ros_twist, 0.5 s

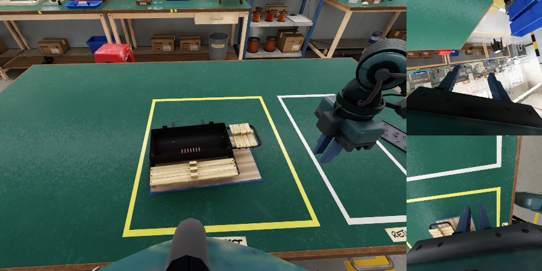R 379 -291 146, 0 1 -100, -100 -9 0, 17. L 522 638 326, 73 49 -46, -32 86 40, 64. Base. Camera 110 -4 490, 70 -4 -71, -6 -100 0

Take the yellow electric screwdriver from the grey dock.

right_twist: {linear: {x: 0.000, y: 0.000, z: 0.000}, angular: {x: 0.00, y: 0.00, z: 0.00}}
right_gripper: {position: 0.017}
left_twist: {linear: {x: -0.118, y: 0.003, z: -0.069}, angular: {x: -0.91, y: 0.33, z: 0.53}}
left_gripper: {position: 0.064}
cmd_vel: {linear: {x: 0.000, y: 0.000}, angular: {z: 0.000}}
